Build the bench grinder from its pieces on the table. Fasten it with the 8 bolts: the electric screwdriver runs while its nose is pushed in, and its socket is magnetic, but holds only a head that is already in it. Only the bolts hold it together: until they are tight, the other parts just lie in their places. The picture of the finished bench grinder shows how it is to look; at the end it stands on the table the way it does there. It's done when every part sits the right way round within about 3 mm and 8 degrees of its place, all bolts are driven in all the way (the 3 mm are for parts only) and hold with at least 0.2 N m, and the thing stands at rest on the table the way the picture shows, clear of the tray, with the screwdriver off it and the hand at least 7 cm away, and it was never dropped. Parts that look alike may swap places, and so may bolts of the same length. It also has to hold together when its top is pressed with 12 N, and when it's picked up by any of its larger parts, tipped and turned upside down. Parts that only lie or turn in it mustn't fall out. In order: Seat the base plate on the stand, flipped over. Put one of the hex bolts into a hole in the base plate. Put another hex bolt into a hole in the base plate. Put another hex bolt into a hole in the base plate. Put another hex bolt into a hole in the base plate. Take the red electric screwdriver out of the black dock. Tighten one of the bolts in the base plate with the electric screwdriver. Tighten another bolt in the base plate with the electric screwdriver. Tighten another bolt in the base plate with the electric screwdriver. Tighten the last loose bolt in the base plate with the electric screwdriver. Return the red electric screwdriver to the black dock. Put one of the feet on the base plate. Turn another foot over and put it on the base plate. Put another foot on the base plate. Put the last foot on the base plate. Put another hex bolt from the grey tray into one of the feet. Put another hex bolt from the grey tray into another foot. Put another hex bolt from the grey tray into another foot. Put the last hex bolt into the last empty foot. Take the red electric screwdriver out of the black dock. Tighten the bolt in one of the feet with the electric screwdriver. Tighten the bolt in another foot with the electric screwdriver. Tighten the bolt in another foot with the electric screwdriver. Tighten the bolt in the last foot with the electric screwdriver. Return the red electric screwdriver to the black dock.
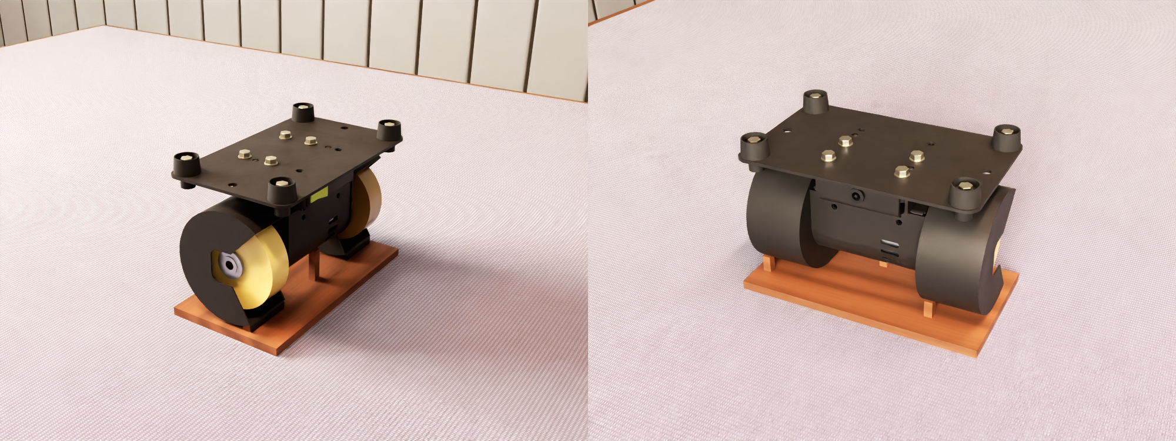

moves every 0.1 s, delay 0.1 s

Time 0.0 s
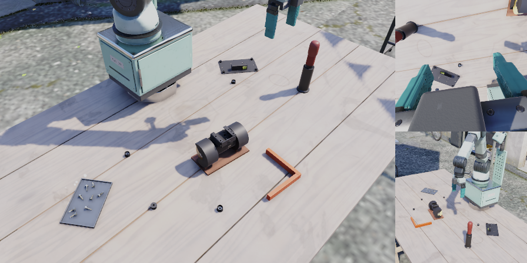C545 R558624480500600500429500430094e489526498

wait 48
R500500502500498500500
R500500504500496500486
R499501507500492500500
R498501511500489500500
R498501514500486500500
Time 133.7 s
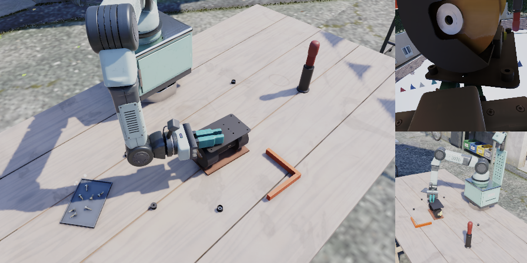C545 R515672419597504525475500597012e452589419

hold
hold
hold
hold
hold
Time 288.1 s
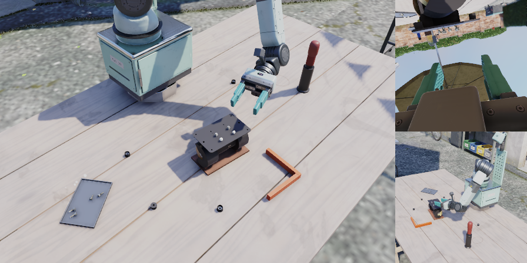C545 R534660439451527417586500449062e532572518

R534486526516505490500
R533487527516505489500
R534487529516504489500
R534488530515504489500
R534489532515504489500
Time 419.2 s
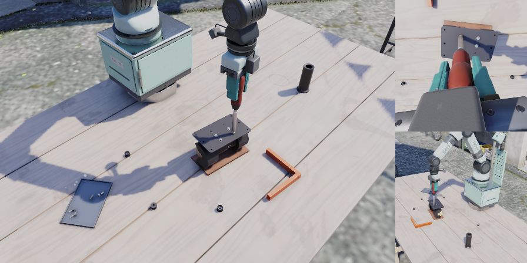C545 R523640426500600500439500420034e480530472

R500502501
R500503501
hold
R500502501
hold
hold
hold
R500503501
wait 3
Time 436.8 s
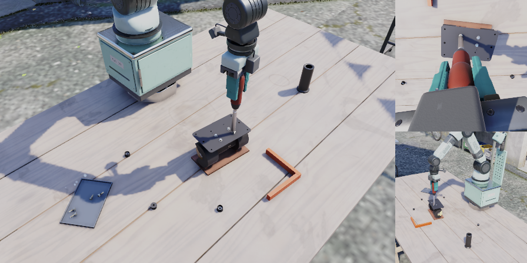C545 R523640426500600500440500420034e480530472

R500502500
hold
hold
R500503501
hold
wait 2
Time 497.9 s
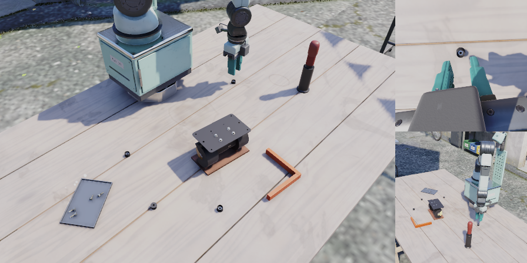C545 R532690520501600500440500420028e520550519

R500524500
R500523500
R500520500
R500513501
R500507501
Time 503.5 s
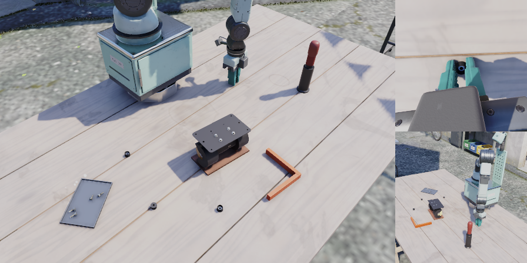C545 R532702520501600500440500420016e527561520

R500494500
R501490499
R501486495500499500500
R501483488500496500500
R502480478500493500500
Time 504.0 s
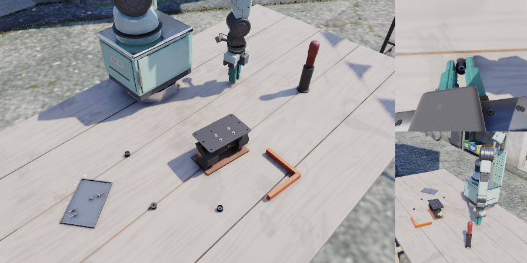C545 R532696519501600500441500419016e523556517

R503477469500491500500
R502476460500488501500
R501476455500486501500
R499477451500485500500
R498479450500485500500
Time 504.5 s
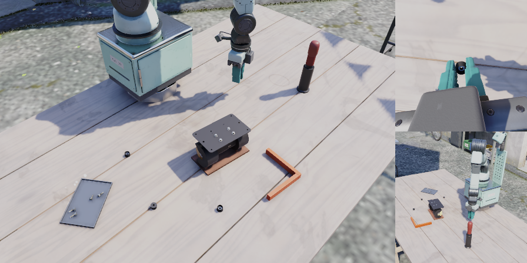C545 R533684499500600500459500409016e514545496

R496481450500485500500
R495483450499486500500
R493485451499486500500
R491488452500486500500
R489490450500486500500
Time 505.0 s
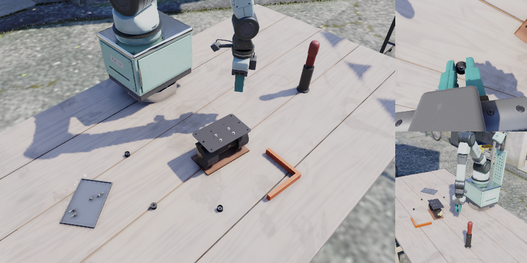C545 R531675473501600500485500401016e500540474

R488493452500486500500
R487496455500487500500
R489499462500489500500
R490501470500491500500
R492502478500493500500
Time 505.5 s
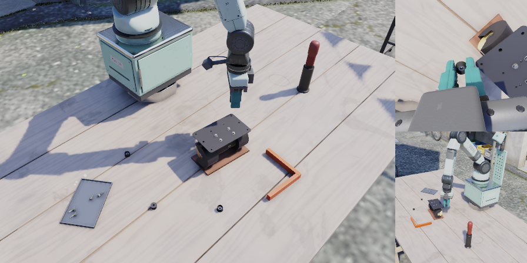C545 R525672449500600500508500400016e487541458

R496503488499496500500
R498503495
hold
hold
R500500500
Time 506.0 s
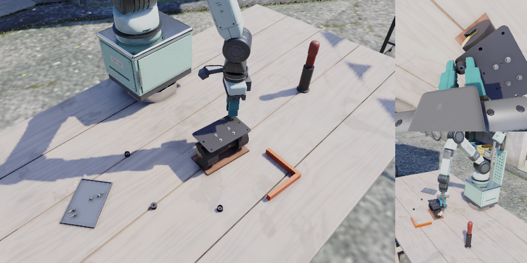C545 R523673445500600500513500401016e487542457

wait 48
R500501500
R500503500
R499505500
R499505500
R500504500
R500504500
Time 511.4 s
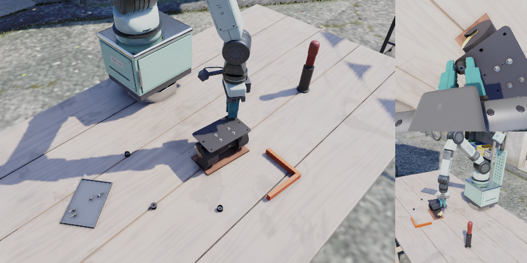C545 R523675445500600500513500401016e488544456

R500504500
R500503500
R500502500
R500500500
hold
hold
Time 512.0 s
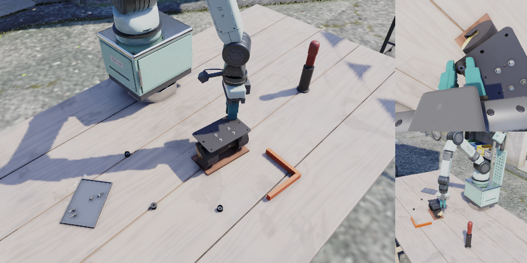C545 R523676445500600500513500401016e489544456

hold
hold
hold
hold
hold
hold
hold
hold
hold
hold
hold
hold
hold
hold
hold
hold
hold
hold
hold
hold
hold
hold
hold
hold
hold
hold
hold
R500500500500500500515
R500500500500500500508
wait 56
R500498500
R500496500
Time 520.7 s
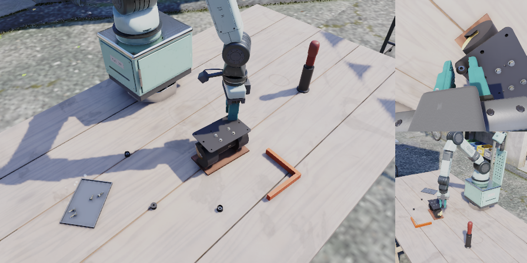C545 R523676445500600500513500401024e489544456

R500494500
R499492499
R497489495
R495487491500499500508
R491486482
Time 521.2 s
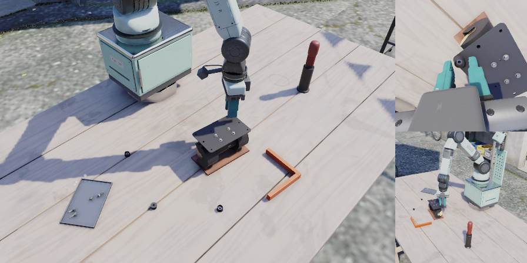C545 R522671443501600499514499401024e484541456

R484488473501500500500
R477490464
R472494459
R468498457
R466501455
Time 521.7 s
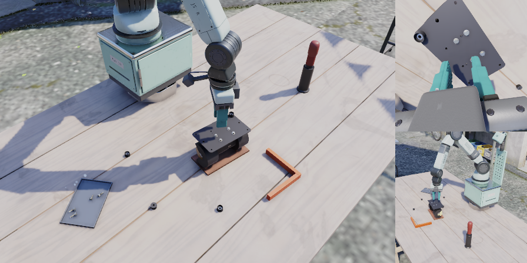C545 R510667424500600500514500401032e469542448

R467505456
R467508459
R466511461
R468512465
R467514467
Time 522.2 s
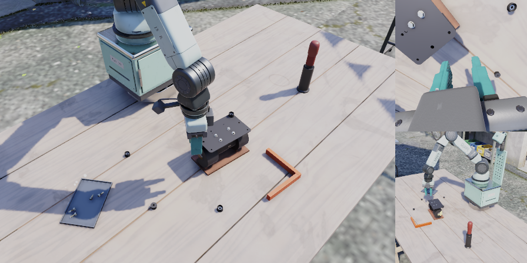C545 R493671402501600501514501401032e457549438

R466516469
R465519470
R466520472
R468520475
R470520478
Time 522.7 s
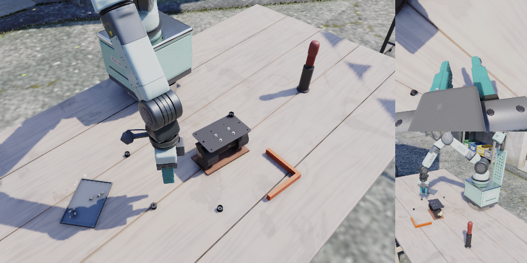C545 R475681386500600501514501401032e446560430

R475517482
R481513486
R487510490
R492506494
R496503497
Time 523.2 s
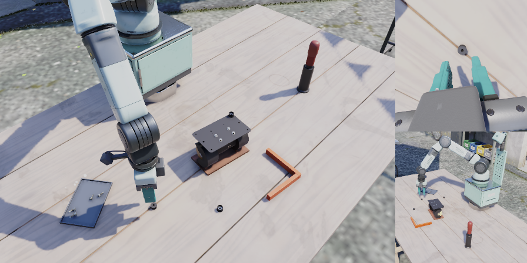C545 R466688379500600500514500401032e440568426

R498501499
hold
R500500500
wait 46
R500500500500500500496
R500504500
R500509500
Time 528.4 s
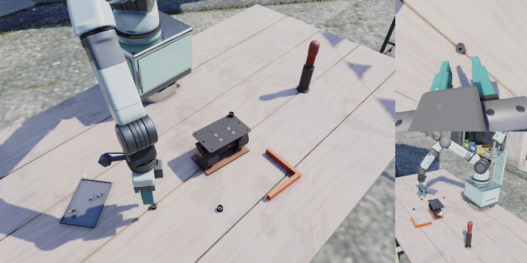C545 R465688379500600500514500401029e440568426

R500516500
R500523500
R500525500e500518493
R500521500
R500514500
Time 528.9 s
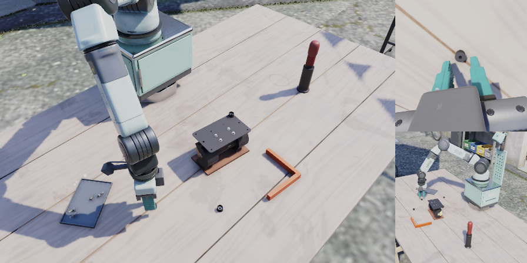C545 R465698379500600500514500401028e441576423

R500509500
hold
R500502500
hold
hold
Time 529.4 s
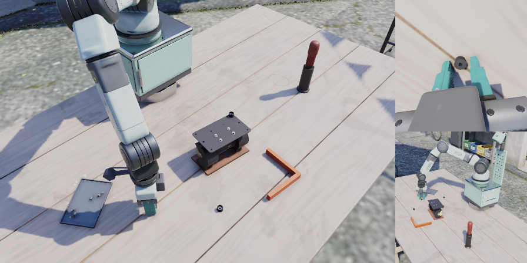C545 R465702379500600500514500401028e441578422

R500500500500500500472
hold
hold
hold
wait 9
R500500500499500503500
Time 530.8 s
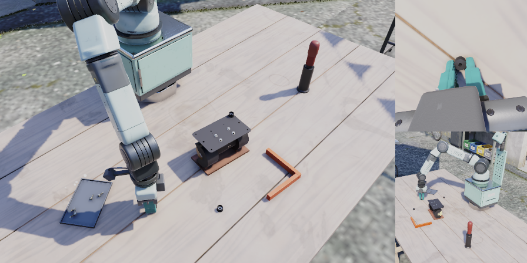C545 R465702379500600500514500401017e441578422

R499499500499500507500
R499498500499500512500
R500497500498500515500
R501496500498500518500
R499495500498500518500
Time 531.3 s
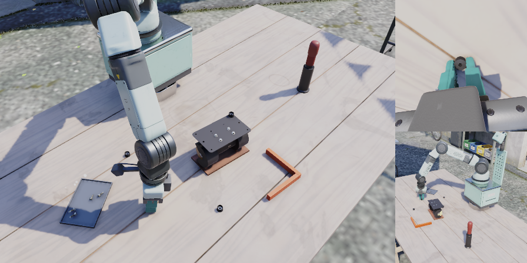C545 R465701379479598497514500401017e458576423

R500496500498500518500
R500497500498500518500
R500498499498500518500
R500498500498500518500
R501498500498500518500
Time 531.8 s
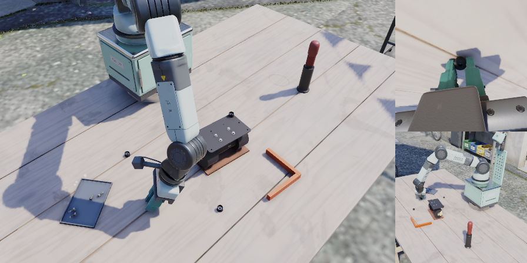C545 R465699379448585493513500401017e479582426

R501499500498500517500
R501499500497500518500
R500499500497499519500
R500499500498499519500
R501499500498500518500
